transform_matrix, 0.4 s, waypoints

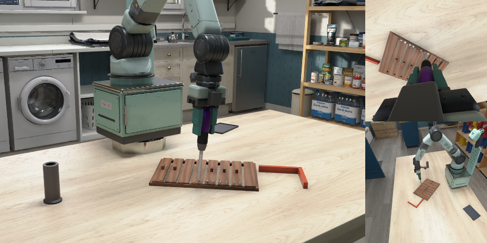R 439 -66 930, -5 -5 -100, -7 -100 6, 35. Camera 1345 -840 1243, -77 59 -24, 61 79 1
matrix: 0.997 -0.069 -0.046 0.439 -0.072 -0.996 -0.055 -0.066 -0.042 0.058 -0.997 0.930; gripper: 0.035

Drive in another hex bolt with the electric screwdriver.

matrix: 0.998 -0.070 -0.005 0.433 -0.070 -0.997 -0.009 -0.072 -0.004 0.009 -1.000 0.929; gripper: 0.000
